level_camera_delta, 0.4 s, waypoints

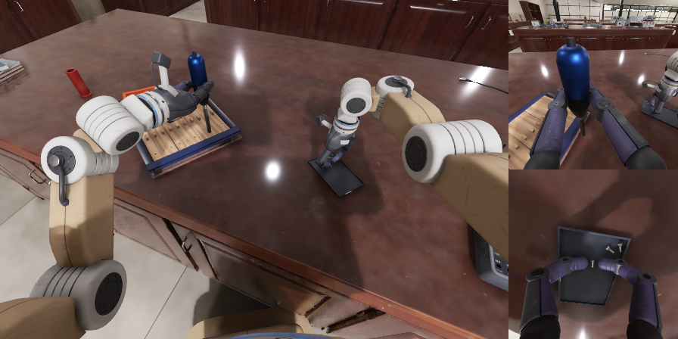R 233 529 459, 0 100 0, 83 0 56, 14, tips 0 -16 131, 0 15 131. L -99 270 468, 50 21 84, 87 -5 -50, 14, tips 0 -8 150, 0 -39 157. Base. Head -8 50. Camera 534, 0 77 64, 100 0 0

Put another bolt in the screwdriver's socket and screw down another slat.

R500500500500500500501t500500500i500501500 L500500500499499500487t504450458i496565482 B500500500 E500500
